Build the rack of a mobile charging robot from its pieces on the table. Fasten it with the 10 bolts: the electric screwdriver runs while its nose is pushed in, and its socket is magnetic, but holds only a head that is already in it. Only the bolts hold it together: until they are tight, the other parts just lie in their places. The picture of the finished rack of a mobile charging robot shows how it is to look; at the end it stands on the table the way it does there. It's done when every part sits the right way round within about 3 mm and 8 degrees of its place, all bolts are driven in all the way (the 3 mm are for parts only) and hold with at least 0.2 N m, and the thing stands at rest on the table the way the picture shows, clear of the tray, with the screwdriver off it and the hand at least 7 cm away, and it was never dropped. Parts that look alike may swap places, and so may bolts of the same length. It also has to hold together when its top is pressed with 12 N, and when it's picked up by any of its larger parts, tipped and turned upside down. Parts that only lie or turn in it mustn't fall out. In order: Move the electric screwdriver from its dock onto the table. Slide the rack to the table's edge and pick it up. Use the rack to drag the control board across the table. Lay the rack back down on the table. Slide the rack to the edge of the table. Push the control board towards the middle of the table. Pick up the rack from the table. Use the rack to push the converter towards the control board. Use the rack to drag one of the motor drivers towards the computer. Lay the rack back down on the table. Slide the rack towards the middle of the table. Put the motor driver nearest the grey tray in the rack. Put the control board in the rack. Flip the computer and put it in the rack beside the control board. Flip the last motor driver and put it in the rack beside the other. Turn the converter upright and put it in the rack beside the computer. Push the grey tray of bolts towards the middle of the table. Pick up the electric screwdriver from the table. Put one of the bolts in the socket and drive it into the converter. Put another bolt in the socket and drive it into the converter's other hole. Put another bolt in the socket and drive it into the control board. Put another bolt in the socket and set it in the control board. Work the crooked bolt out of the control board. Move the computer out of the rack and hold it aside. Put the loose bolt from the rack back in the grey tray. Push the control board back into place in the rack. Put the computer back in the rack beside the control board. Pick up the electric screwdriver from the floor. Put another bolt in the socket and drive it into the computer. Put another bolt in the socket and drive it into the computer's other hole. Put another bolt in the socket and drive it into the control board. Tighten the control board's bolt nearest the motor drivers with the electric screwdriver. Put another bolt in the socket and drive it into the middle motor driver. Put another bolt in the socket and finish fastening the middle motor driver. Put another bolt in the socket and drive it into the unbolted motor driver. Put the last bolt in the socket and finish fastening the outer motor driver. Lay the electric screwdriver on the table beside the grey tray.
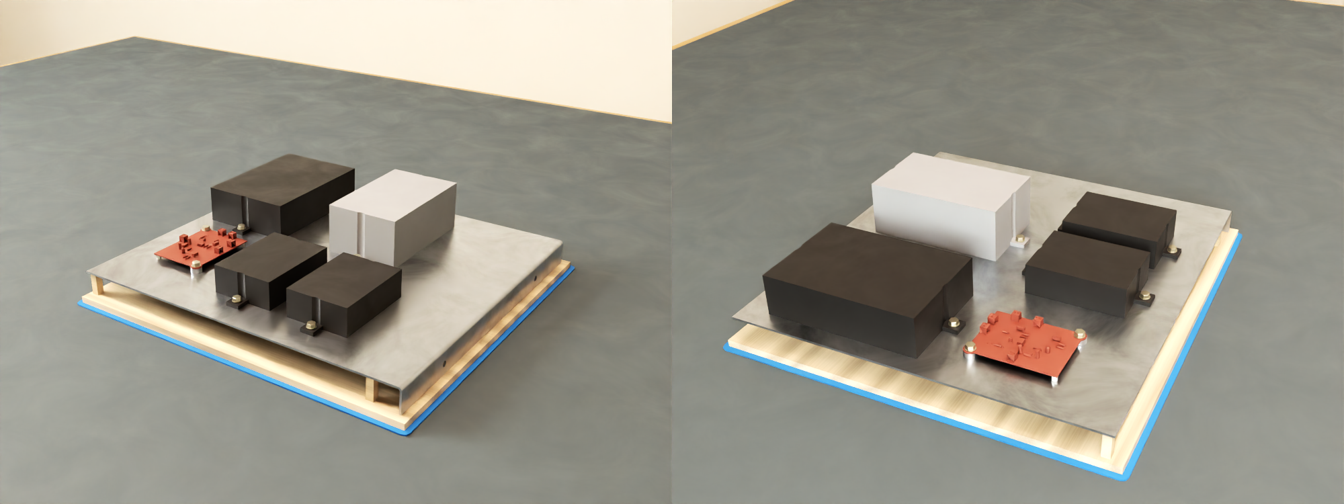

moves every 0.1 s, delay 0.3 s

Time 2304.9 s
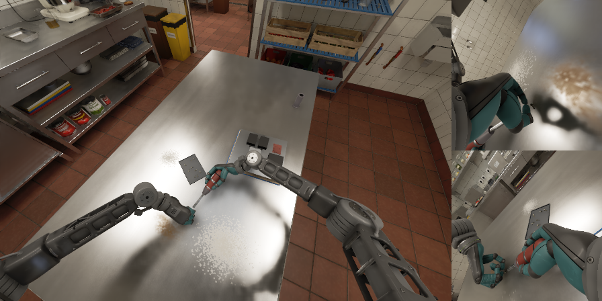C558 R485660308442531425435537566027t514526624i523567625m505568626r489543556e589614265 L460674279524594525425502566000t518461604i519445605m506457571r490460563e370607227 E501558

R508490509 L488466487
L492475490m500500501
L496486495
L498494498
